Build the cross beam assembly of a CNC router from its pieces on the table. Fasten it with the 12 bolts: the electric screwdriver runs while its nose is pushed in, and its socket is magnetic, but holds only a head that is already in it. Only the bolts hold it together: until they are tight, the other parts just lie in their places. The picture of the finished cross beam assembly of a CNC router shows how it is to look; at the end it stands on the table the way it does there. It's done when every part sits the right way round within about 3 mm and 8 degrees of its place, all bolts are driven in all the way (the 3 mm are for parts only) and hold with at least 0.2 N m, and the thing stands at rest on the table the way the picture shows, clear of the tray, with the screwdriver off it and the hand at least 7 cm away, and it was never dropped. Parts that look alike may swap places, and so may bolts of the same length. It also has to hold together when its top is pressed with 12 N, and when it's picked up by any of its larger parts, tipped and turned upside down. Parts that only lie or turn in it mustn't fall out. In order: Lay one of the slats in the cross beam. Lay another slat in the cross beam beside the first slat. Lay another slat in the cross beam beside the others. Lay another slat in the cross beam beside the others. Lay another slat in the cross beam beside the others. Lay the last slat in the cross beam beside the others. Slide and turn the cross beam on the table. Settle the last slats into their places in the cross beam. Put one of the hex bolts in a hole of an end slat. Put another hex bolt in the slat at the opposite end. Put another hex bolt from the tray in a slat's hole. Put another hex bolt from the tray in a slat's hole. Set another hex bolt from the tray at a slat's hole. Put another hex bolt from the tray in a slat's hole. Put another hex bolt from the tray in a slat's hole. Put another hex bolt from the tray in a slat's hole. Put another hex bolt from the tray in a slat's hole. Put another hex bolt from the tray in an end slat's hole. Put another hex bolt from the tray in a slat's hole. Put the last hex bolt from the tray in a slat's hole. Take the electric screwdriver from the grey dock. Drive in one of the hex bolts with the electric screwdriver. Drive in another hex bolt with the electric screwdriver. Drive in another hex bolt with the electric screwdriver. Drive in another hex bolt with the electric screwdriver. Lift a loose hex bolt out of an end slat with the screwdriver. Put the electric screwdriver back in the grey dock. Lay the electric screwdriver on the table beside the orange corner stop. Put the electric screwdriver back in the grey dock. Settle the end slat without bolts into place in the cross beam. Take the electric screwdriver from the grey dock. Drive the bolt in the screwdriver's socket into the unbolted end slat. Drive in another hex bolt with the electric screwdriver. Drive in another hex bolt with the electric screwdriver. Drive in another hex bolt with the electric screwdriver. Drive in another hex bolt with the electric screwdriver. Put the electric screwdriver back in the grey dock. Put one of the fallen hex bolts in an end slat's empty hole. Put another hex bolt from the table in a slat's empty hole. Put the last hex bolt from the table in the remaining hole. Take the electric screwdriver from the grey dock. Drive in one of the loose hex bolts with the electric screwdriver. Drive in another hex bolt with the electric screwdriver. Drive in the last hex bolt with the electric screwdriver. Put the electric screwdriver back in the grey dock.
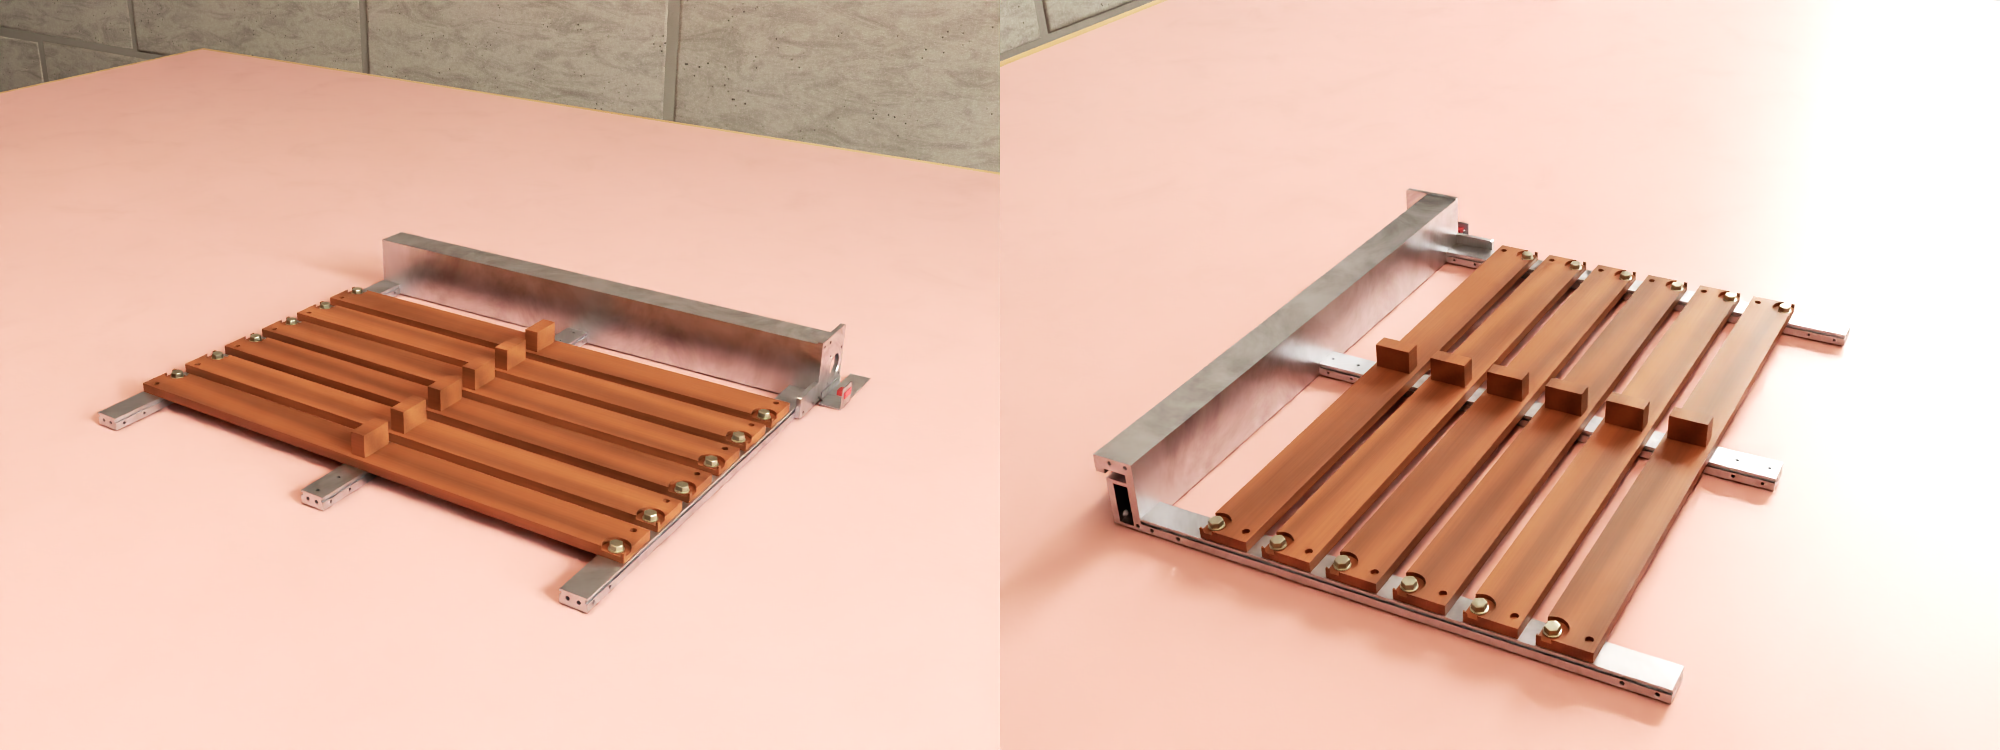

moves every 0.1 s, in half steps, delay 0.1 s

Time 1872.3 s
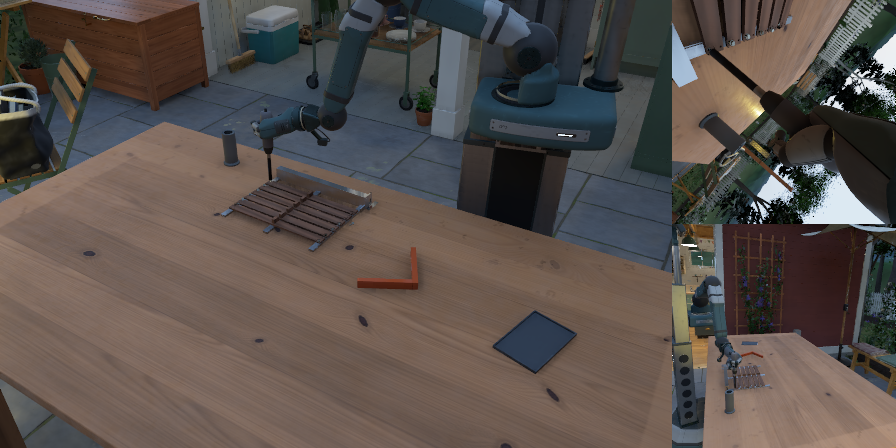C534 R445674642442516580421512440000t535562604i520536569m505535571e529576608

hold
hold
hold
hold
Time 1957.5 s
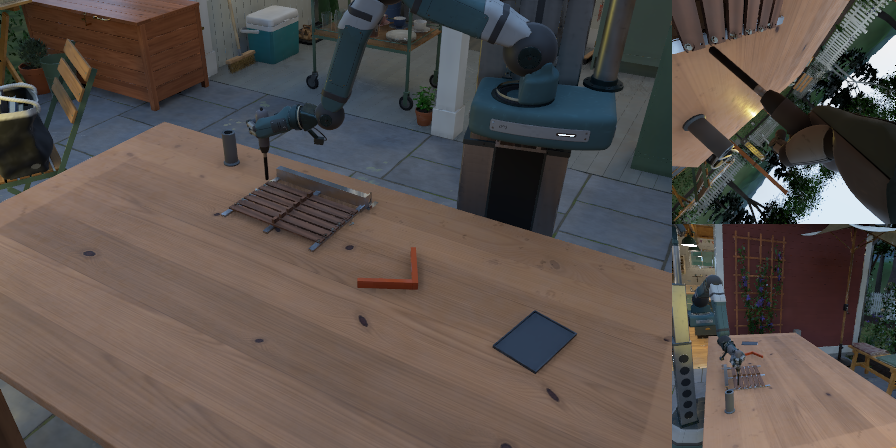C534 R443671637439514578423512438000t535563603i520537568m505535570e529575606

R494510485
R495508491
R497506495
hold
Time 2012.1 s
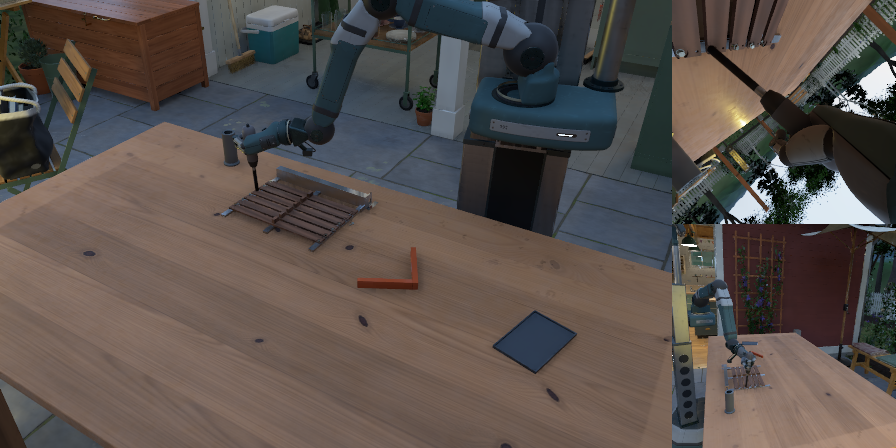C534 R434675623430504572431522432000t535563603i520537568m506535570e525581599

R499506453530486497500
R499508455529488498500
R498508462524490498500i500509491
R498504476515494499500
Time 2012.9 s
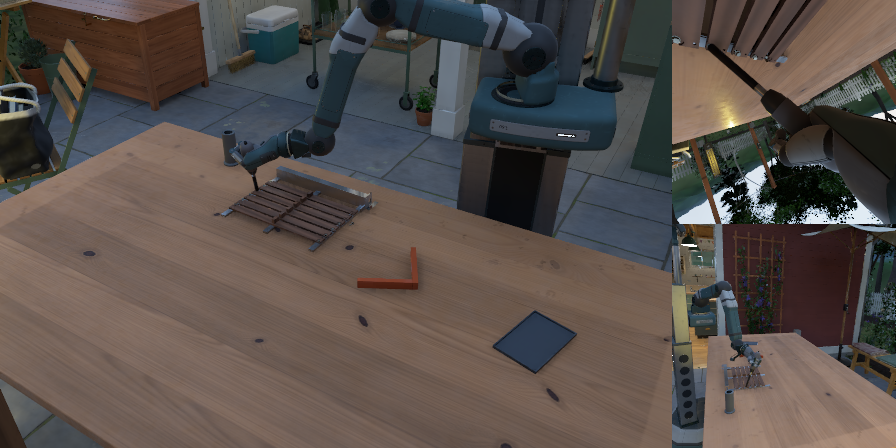C534 R433674610422487561440544433000t535563603i520537568m506535570e524583593

R500490504
hold
Rm500508486
hold
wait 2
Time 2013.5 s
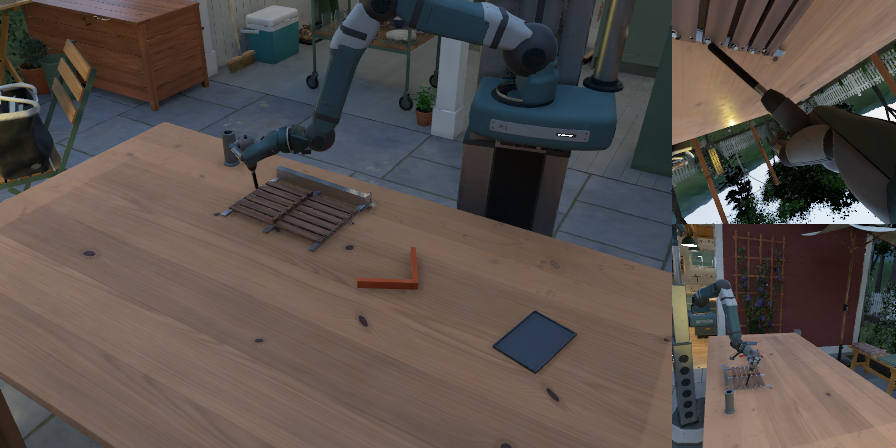C534 R433672612423488563439542433000t535563603i520537568m505535570e525581593

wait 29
R500498504496502500500
R501492520485506501500
R503488535476510502500
R503488539473510501500
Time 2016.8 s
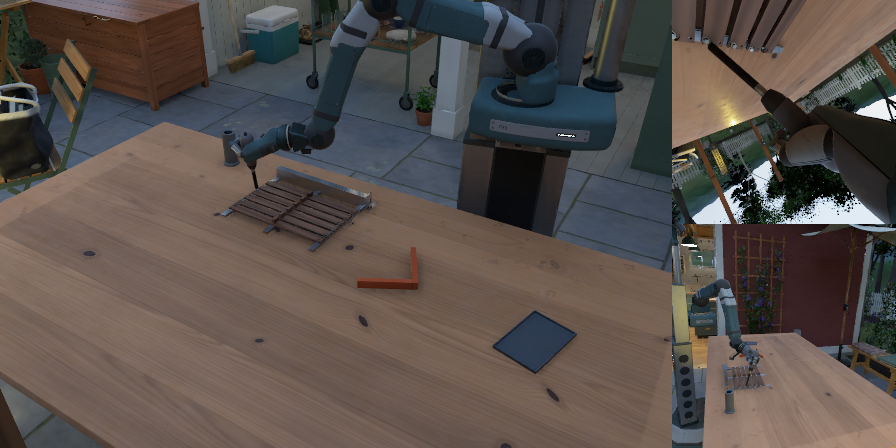C534 R433671615425492566436536432000t535563603i520537568m505535570e525580594

R502492538472512504500
R503496539472512504500
R504498537472512504500
R503500530475510504500
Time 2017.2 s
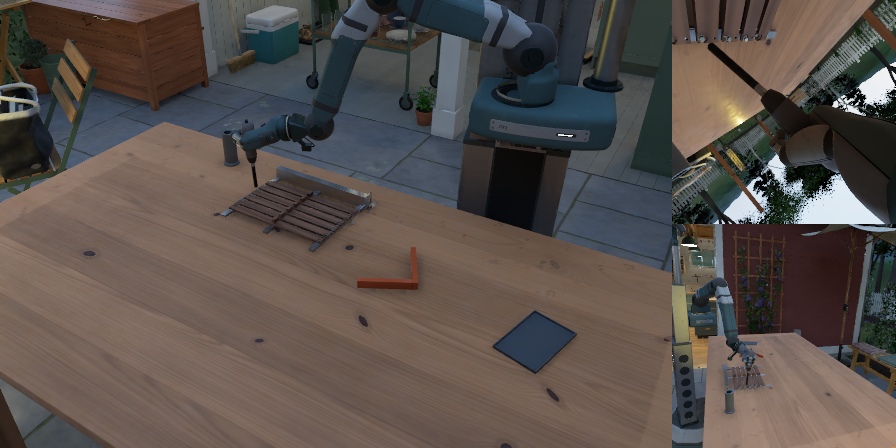C534 R434671623431504572430520432000t535563603i520537568m505535570e526578598

R501500522479508502500
R499500512
hold
hold
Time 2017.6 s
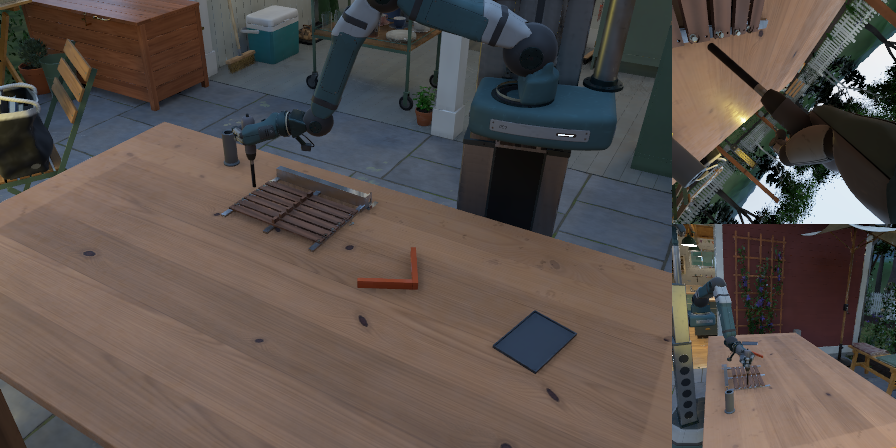C534 R434671628434512574427511433000t535563603i520537568m505535570e527578601

hold
R500498500498500501500
hold
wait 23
R495500487500498500500i501509490
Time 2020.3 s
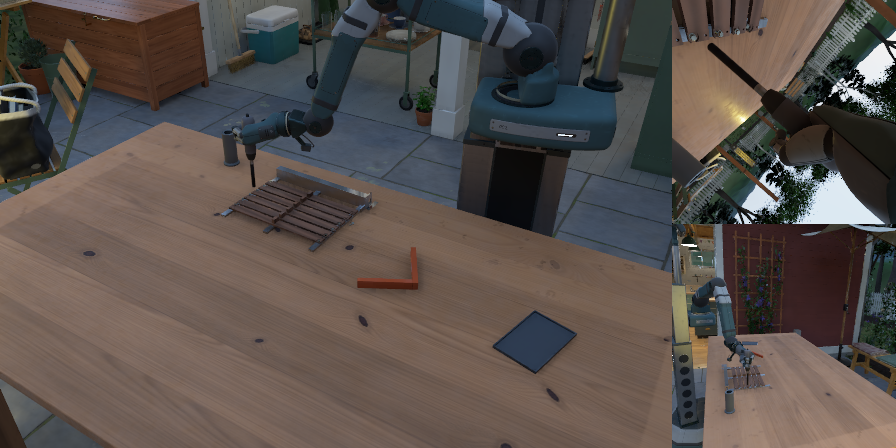C534 R434671628434512574426510433000t535563603i520537568m505535570e527578601

R489504472500496500500
R487508471498496501500
R490510478498496501500
R496508488m500508487
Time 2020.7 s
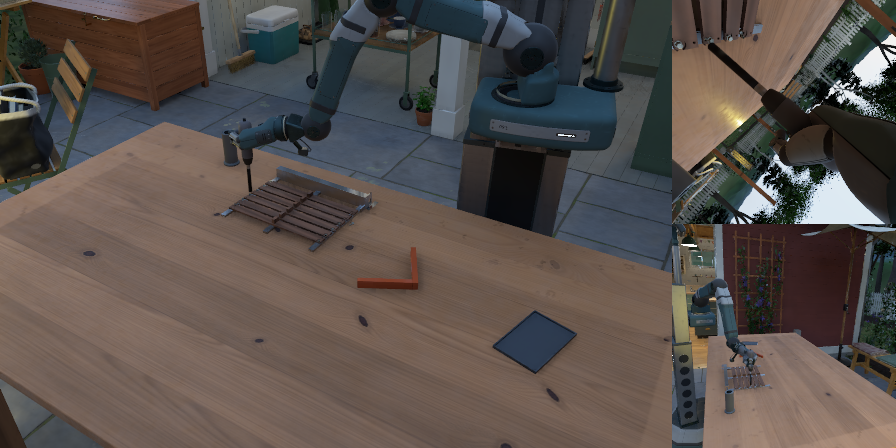C534 R432672623432511572428509431000t535563603i520537568m505535570e526580599

R499506494i500509491
R501504497
R501502497
hold
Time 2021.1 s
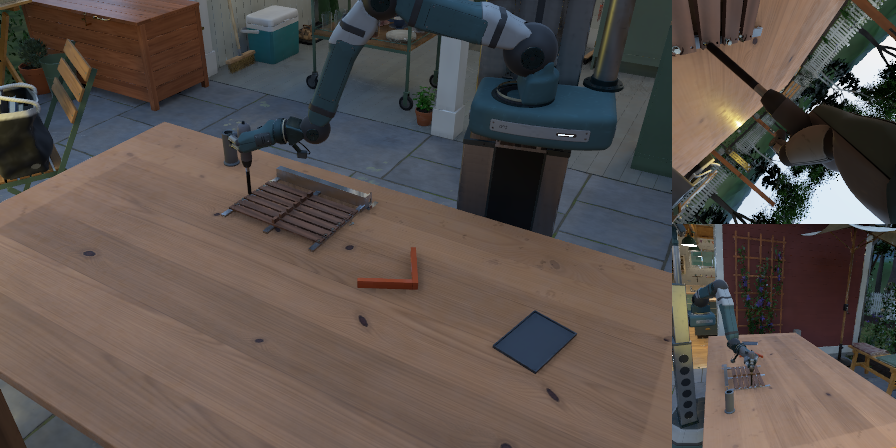C534 R431674622431511572429509431000t535563603i520537568m505536570e525581598

R502502499m501508486
hold
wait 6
R503502501
R505500502
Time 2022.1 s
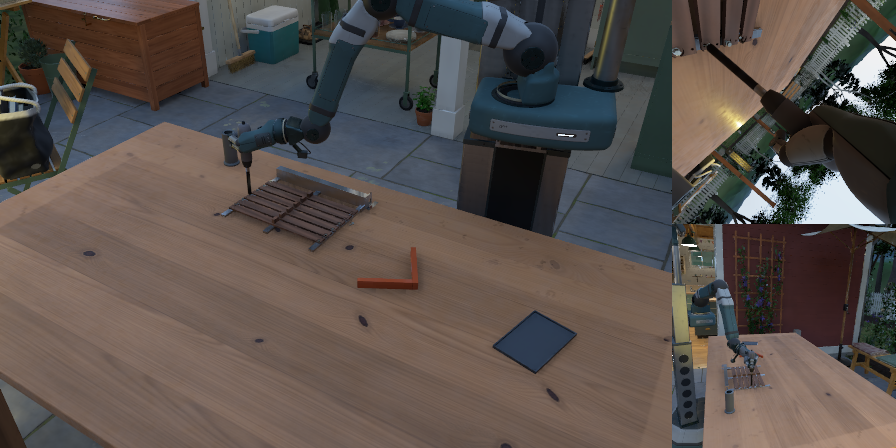C534 R432674622431511572429510430000t535563603i520537568m505536570e525581598

R505500504
R500500509
R496500509500502500500
R491500505500500500500
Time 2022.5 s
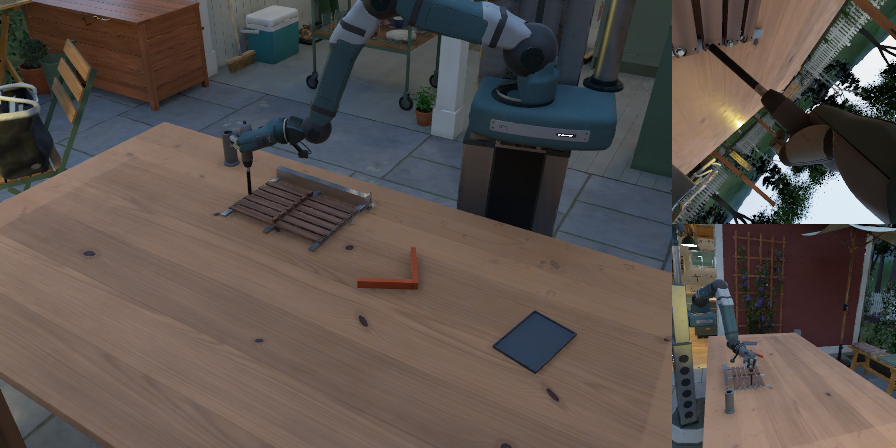C534 R432674623432511572428509431000t535563603i520537568m506536570e525581599

R493498499
R494496494
R497496490500498500500
R504498491
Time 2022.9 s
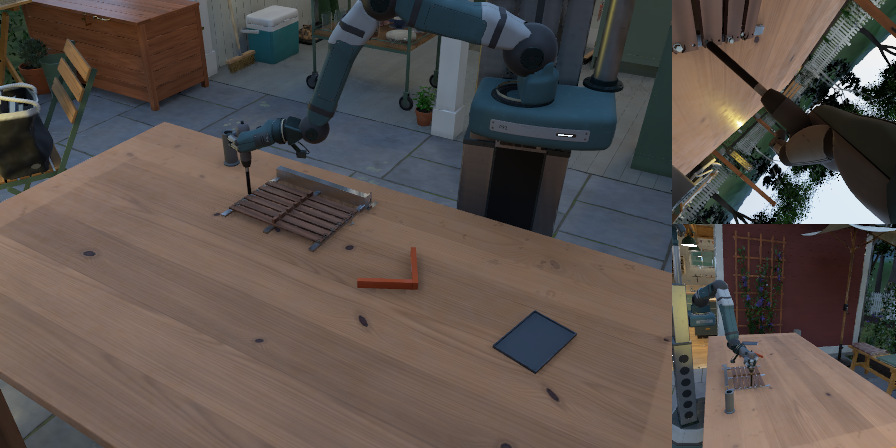C534 R431674623432511572428510431000t535563603i520537568m506536570e525582599

R507498496
R507498501
R505500504m500508485
R497500504
